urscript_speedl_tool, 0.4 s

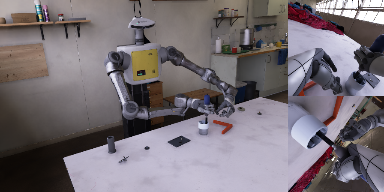R 368 505 1219, 29 3 -96, 95 13 30, 0, tips 23 65 115, 22 42 71, 6 41 72, -10 35 68. L 441 567 1323, -77 57 -28, -34 0 94, 7, tips 17 -34 122, 18 -67 124, 7 -47 80, -11 -44 72. Base. Camera 1427, -2 29 96, 100 7 0

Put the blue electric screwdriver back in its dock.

speedl(in_tool([-0.013, -0.002, -0.004, -0.01, 0.01, 0.02]), a=5) # right
rq_move(255) # right
set_thumb([0.000, 0.000, 0.000]) # right
set_index([0.000, 0.000, 0.000]) # right
set_middle([0.000, 0.000, 0.000]) # right
set_ring([0.000, 0.000, 0.000]) # right
speedl(in_tool([0.000, 0.000, 0.000, 0.00, 0.00, 0.00]), a=5) # left
rq_move(239) # left
set_thumb([0.000, 0.000, 0.000]) # left
set_index([0.000, 0.000, 0.000]) # left
set_middle([0.000, 0.000, 0.000]) # left
set_ring([0.000, 0.000, 0.000]) # left
set_base([0.000, 0.000, 0.000])
